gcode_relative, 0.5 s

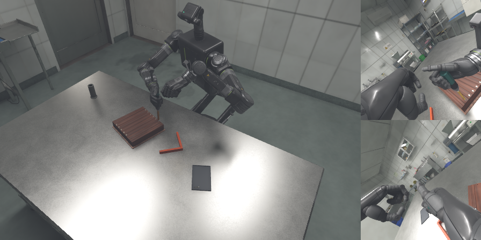R 488 269 241, -34 94 -3, 94 34 -4, 0, tips 65 95 80, 22 49 74, 5 46 73, -12 45 73, -29 48 74. L 490 297 275, 30 -7 -95, -93 20 -31, 5, tips 18 -32 106, 18 -62 108, 6 -43 74, -10 -41 66, -21 -39 59. Base. Camera 1042 1152 1059, -43 -59 -68, -81 59 1

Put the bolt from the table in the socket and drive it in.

T1 G91 G1 X0.1 Y1.6 Z-7.2
T2 G91 G1 X0.0 Y0.0 Z0.0 A0.0 B0.0 C0.0 S5.5
